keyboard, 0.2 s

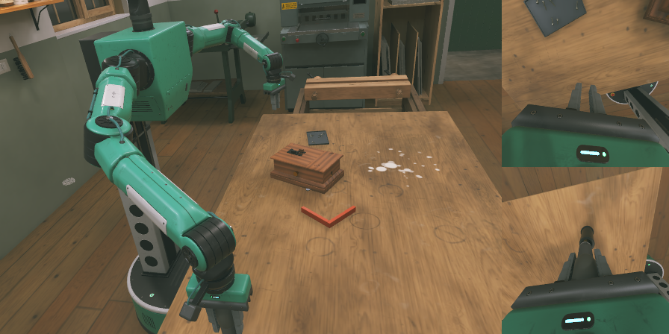R -107 626 511, 3 100 1, -98 3 21, 35. L 55 621 1711, 0 100 0, -62 0 -78, 16. Base. Camera 801, -5 48 88, 100 10 0

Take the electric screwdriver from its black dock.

R> a1 r10 s1 x10 L> d18 f11 w1 q2 z3
